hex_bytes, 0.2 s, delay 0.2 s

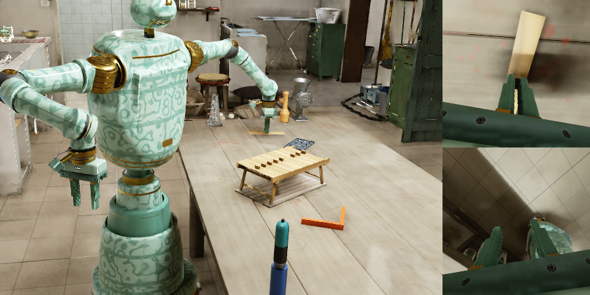R -339 569 1137, 0 100 0, -95 0 31, 44. L 244 722 2285, 0 100 1, -3 -1 100, 7. Base. Camera 1507, 1 34 94, 100 -2 0

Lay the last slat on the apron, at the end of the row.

8008008008008008009A67A56ED6C480E805AA5FF1800800800
